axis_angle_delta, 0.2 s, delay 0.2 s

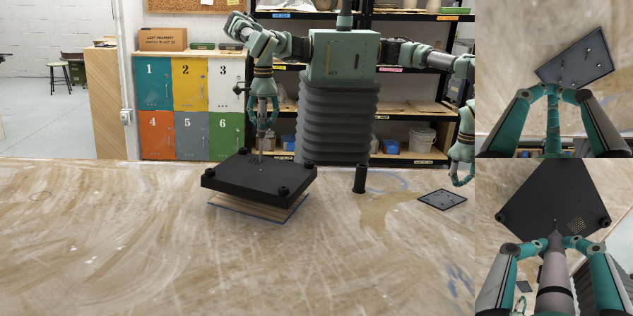R 583 -347 269, 2 2 -100, -100 9 -2, 23, tips 0 -18 145, 19 11 146, -16 7 146. L 549 331 61, 1 0 -100, 52 -85 1, 0, tips 0 3 145, 5 -2 145, -5 -5 146. Base. Camera 1805 -383 641, -93 -3 -38, -4 100 1

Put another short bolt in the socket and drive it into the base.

right position: 0.2 0.0 0.4; rotation: -0.50 0.86 -0.14 0.2; gripper: 2.2; thumb: 0.0 2.9 -1.9; index: -3.9 -2.3 -3.1; middle: 3.7 -2.0 -3.2
left position: 0.1 0.0 -0.1; rotation: -0.21 0.96 -0.20 0.1; gripper: 4.9; thumb: 0.0 -3.0 -2.3; index: -3.6 1.9 -3.7; middle: 3.6 2.3 -3.9
base: 0.0 0.0 0.0
